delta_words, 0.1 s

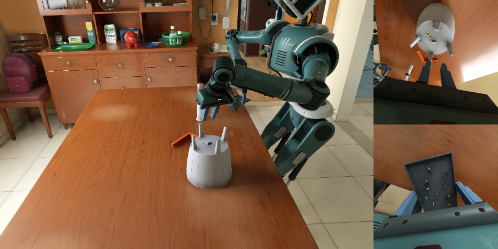R 273 657 1491, 0 100 0, -62 0 78, 96. L 64 439 863, -17 91 38, -92 0 -40, 25. Base. Camera 716, -1 48 88, 100 3 0

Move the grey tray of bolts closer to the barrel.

R right 10 up 3 near 51 tipaway 0 close 10 L right 0 tipaway 0
